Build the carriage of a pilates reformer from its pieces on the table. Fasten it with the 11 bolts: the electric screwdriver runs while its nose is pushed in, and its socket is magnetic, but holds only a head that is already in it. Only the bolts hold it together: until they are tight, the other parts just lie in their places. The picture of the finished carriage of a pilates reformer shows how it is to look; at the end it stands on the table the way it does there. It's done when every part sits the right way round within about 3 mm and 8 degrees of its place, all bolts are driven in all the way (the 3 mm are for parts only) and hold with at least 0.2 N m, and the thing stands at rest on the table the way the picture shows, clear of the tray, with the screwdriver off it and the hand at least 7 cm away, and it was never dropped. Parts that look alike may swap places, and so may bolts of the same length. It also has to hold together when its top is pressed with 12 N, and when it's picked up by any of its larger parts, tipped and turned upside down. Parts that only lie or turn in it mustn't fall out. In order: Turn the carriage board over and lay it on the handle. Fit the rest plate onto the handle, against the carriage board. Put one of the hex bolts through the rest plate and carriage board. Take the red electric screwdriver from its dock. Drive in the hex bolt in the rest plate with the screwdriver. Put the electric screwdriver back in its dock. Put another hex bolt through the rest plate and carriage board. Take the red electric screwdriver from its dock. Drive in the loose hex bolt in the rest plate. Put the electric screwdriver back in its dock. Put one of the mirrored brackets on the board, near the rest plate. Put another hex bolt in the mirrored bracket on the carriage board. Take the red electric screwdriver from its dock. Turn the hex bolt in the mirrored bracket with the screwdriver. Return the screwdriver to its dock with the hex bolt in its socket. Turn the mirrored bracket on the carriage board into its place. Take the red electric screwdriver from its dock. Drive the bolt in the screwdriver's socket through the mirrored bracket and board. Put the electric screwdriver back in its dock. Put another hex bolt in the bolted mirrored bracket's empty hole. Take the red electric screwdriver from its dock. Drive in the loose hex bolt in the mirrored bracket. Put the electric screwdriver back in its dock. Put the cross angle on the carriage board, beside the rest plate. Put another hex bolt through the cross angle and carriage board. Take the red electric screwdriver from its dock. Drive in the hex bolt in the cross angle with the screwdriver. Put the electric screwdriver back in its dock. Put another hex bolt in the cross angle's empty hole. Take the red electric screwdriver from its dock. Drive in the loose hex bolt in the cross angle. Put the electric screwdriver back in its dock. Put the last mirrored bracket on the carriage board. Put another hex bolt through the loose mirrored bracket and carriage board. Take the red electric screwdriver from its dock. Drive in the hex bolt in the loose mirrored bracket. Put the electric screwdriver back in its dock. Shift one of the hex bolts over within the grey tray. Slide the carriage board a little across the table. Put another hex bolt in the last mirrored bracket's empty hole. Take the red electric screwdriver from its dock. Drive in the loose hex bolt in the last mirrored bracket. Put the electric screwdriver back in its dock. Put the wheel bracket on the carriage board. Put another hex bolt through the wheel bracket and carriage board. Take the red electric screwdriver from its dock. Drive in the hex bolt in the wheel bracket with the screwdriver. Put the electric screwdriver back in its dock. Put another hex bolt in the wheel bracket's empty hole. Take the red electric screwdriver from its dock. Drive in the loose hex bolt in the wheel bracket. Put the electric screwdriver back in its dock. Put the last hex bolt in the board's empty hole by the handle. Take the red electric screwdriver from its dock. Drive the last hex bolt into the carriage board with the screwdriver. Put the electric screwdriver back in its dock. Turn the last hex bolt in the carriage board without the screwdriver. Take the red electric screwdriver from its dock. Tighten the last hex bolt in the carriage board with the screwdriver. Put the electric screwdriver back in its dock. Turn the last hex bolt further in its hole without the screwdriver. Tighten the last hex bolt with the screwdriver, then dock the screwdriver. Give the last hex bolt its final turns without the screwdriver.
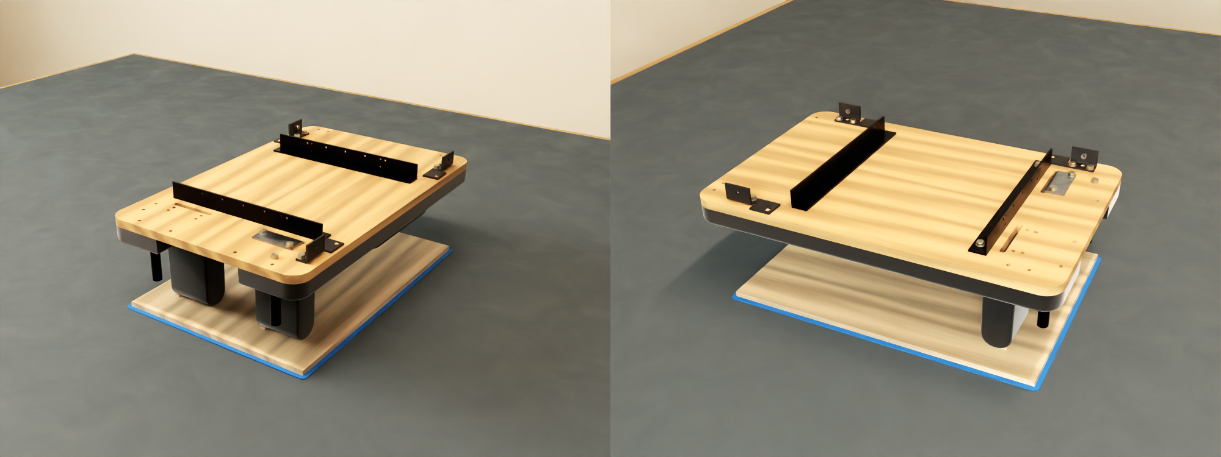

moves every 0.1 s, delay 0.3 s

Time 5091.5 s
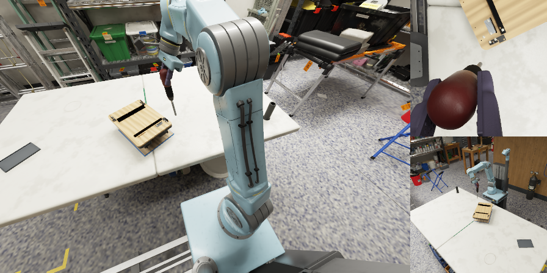C552 R464567374463590479441495581034e513523310

R554500511504478496500
R555500511504478496500
R556501510503477496500
R554500510502477496500
R554500512501478495500
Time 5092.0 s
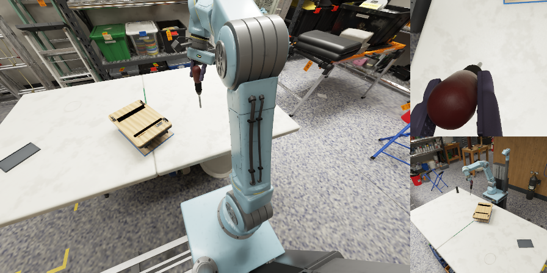C552 R493568380480595477414494551034e521523313

R556499513501478495500
R556499513500477496500
R555500513499477496500
R554500512498478496500
R554499511498478496500
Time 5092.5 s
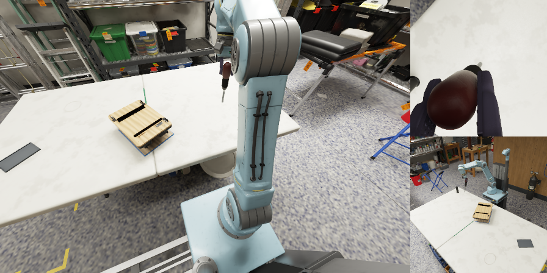C552 R523568386497597475401500511034e528524318

R554498511497478497500
R555497510496477497500
R556497510496478496500
R554497511495478496500
R554497513494478496500
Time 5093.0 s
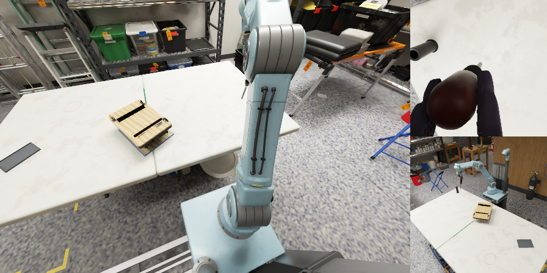C552 R553568392514595474405505469034e536528326

R553499513493479496500
R549499511493481497500
R542499510494483497500
R532501508495487498500
R523503505496491498500
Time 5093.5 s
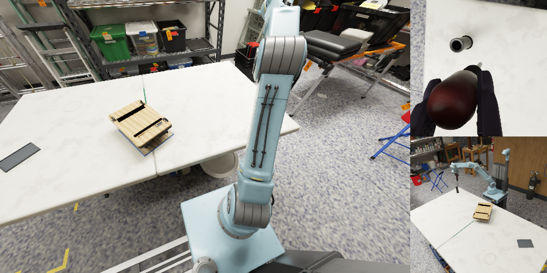C552 R583567398531591473426505433034e546535335

R513506503498495499500
R505506501
R501505501500499500500
R500504500
hold
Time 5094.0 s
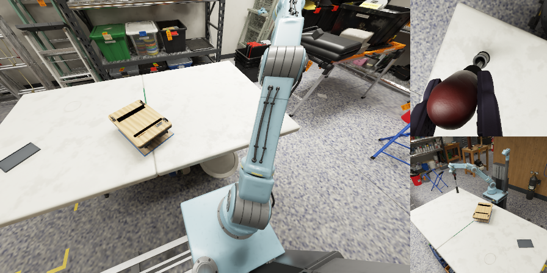C552 R599568402540587472442500418034e552541341

R500500500501500500500
R500499500
hold
hold
hold
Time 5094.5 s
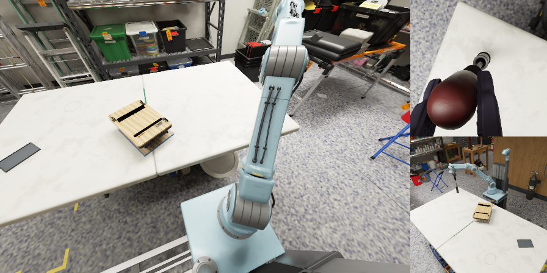C552 R599570402540588473443500418034e552541340

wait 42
R500504500
R500511501500500499500
R500521500
R499529499
R500534498
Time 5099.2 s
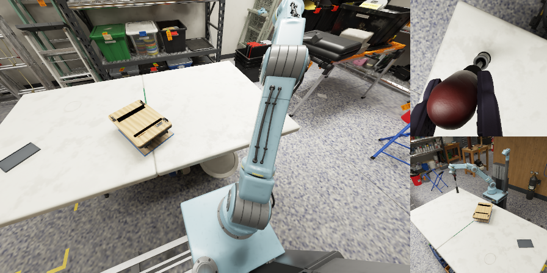C552 R599572402540588473443500418034e552540340

R500536498
R500534498
R500530499
R500523500
R499515501
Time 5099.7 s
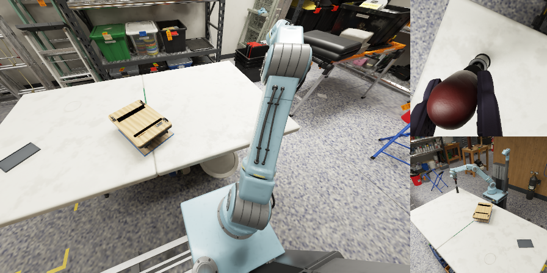C552 R599590401540587473443500418034e552539338

R499507501
hold
hold
hold
hold
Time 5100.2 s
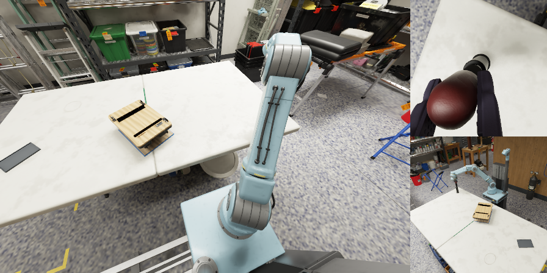C552 R599599402540587473443501418034e553540339

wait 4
R500502500
R500505501
R499505501
R499503500
hold
R500500500
hold
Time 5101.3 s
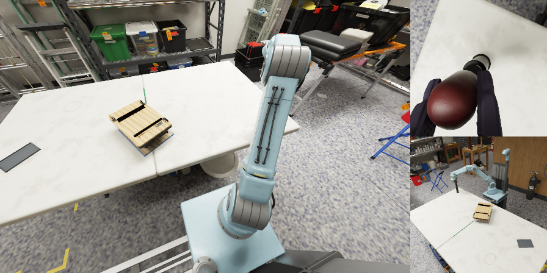C552 R599601402540587473443501418034e553541340

R500500500
hold
R500500501
R501500500
R501501499
hold
R500501500
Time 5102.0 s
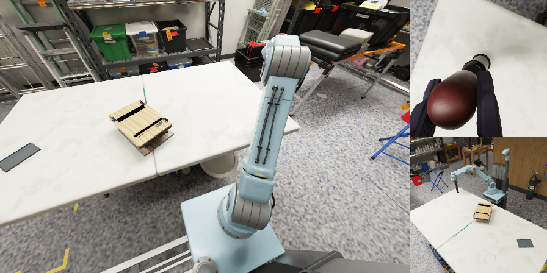C552 R599602402540587473443501418034e553541340

hold
R499501500
R499501500
hold
R500499500500500500500
